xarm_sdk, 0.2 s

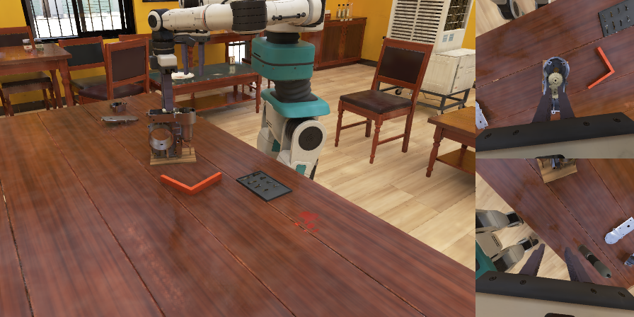R 370 -82 223, 0 0 -100, 86 -51 0, 52. L 496 202 184, 0 0 -100, -14 99 0, 16. Base. Camera 567 1350 553, -23 -87 -44, -97 25 1
right.set_servo_cartesian([369.9, -81.8, 223.3, 179.8, -0.1, 59.6])
right.set_gripper_position(344)
left.set_servo_cartesian([496.2, 202.2, 184.5, 179.9, 0.0, -172.2])
left.set_gripper_position(106)
base.move(0.0, 0.0, 0.0)

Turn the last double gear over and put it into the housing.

right.set_servo_cartesian([369.9, -81.9, 223.2, 179.7, -0.1, 59.6])
left.set_servo_cartesian([497.0, 201.5, 178.1, 179.9, 0.0, -173.6])
left.set_gripper_position(58)
base.move(0.0, 0.1, 0.0)
